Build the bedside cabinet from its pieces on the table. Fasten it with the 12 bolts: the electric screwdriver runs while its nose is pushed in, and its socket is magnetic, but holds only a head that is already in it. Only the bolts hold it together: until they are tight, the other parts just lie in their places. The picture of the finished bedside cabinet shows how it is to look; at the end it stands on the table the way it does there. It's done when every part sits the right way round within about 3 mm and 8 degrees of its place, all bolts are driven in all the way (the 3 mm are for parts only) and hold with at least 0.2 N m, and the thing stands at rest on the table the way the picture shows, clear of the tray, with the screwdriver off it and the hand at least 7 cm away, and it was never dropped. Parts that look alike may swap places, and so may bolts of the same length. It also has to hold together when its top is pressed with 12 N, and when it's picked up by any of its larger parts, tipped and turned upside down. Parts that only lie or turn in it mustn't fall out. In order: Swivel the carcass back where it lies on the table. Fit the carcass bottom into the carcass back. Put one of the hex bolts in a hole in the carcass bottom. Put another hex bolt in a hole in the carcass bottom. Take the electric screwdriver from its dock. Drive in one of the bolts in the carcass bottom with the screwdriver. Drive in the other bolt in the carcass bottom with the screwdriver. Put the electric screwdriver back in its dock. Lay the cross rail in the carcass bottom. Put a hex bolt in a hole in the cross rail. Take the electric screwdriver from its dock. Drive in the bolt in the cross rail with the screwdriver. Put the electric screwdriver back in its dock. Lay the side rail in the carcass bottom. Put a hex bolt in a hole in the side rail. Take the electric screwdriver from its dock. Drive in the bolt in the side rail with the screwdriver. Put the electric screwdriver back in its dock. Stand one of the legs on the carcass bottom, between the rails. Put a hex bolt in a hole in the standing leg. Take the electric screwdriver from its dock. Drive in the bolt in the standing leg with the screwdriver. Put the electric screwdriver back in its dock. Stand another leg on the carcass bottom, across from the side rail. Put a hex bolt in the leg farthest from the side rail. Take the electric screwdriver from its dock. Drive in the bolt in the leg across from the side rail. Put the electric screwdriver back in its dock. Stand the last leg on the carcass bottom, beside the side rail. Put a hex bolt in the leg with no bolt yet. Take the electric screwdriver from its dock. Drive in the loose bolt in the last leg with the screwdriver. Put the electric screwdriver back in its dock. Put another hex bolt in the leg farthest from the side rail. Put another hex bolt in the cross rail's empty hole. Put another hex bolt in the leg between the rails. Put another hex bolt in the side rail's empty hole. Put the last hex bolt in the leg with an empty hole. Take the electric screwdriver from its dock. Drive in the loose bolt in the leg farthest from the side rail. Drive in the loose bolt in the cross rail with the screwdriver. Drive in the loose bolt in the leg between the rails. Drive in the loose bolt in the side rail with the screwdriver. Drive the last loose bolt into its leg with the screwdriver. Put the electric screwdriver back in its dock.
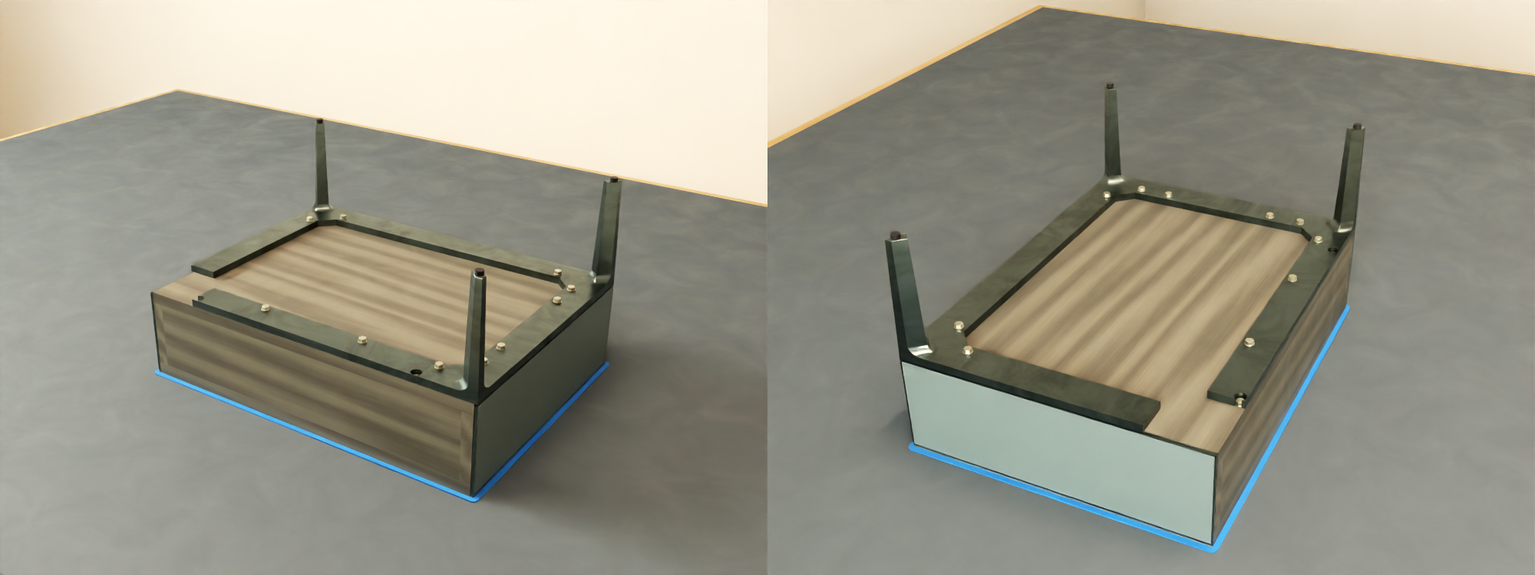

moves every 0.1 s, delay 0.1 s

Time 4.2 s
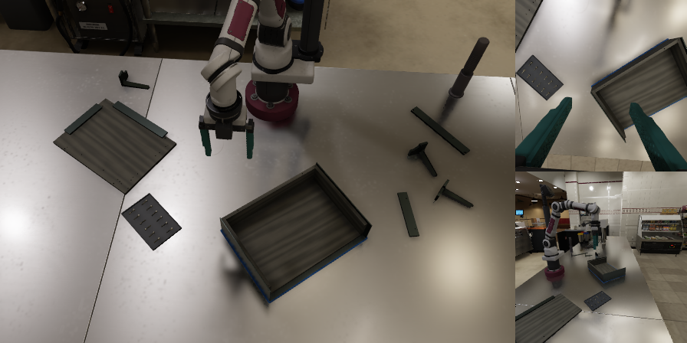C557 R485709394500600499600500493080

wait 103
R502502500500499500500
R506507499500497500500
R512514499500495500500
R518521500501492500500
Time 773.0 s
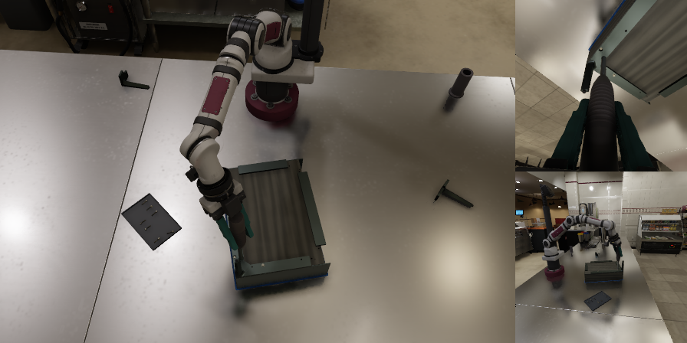C557 R493727349529590468574500567032

hold
R500504500
hold
hold
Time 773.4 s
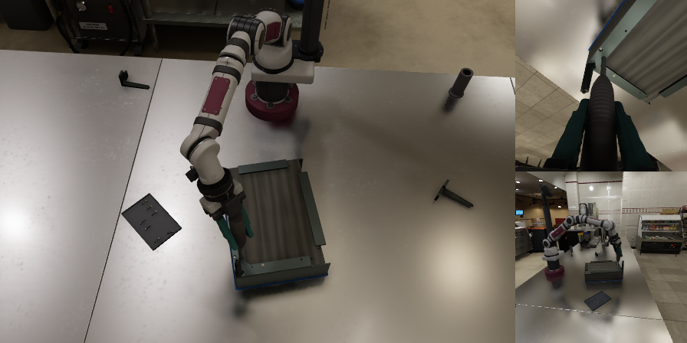C557 R493727349528590468574500567032

hold
hold
R499504500
hold
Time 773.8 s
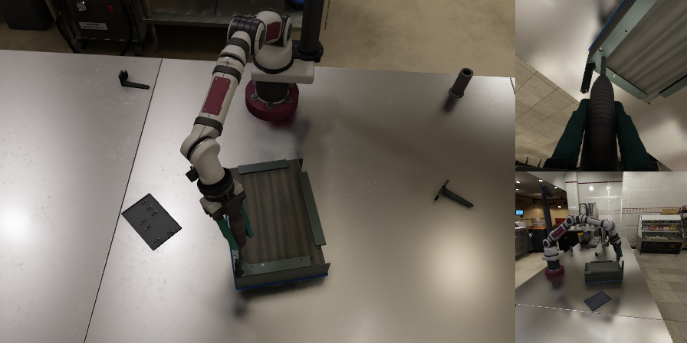C557 R493727349528590468574500567032

R500504500
R500504500
hold
hold
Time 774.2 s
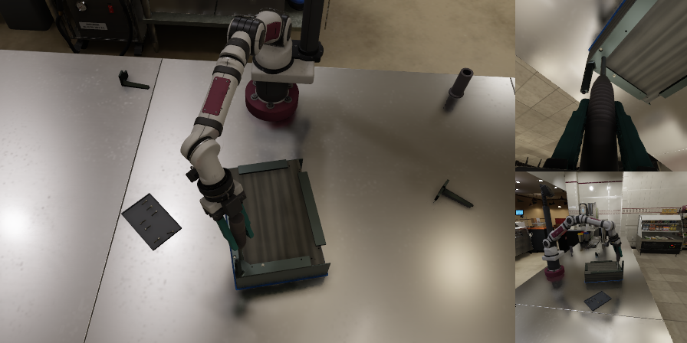C557 R493727349528591468574500567032

hold
R500504500
hold
R500504500
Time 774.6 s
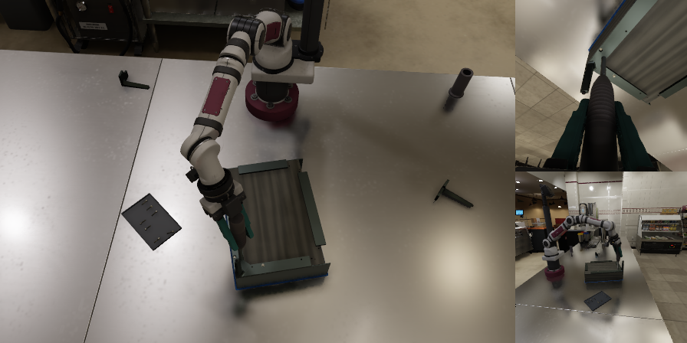C557 R493728349528591468574500567032

hold
hold
R499504500
hold
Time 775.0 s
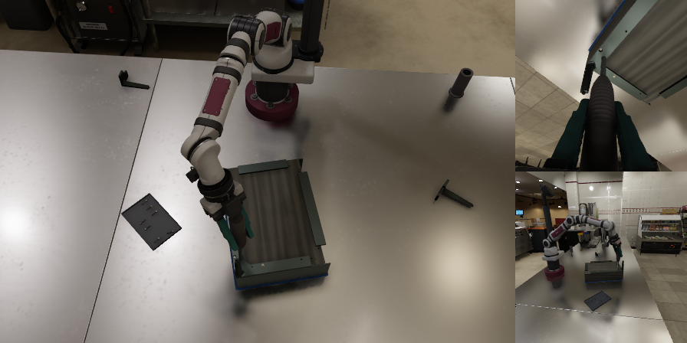C557 R493728349528591468574500567032

hold
R500504500
hold
hold
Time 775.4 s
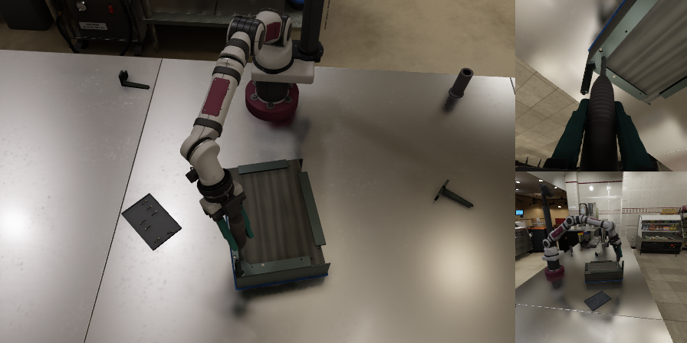C557 R493728349528590468574500567032

R500504500
hold
hold
R499504500
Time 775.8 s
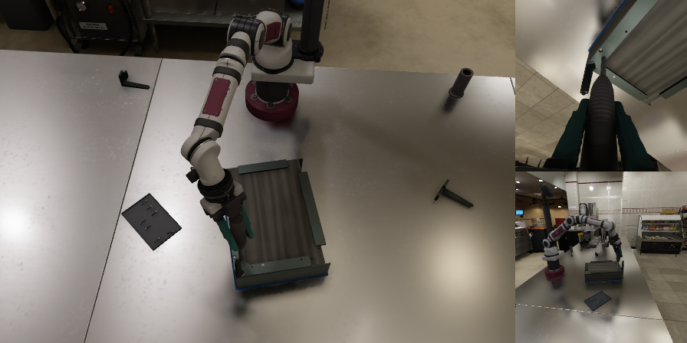C557 R493728349528591468574500567032

hold
hold
R500504500
hold
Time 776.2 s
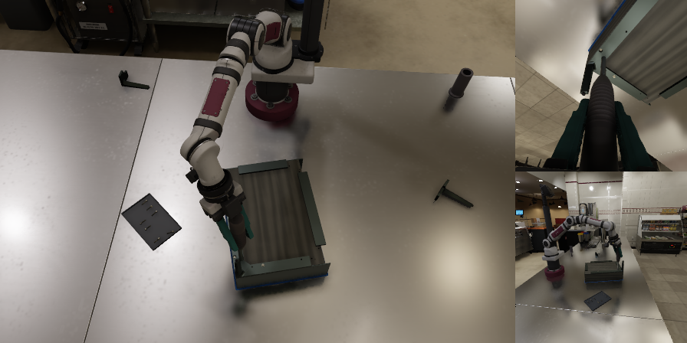C557 R493728349529590468574500567032

hold
hold
hold
hold
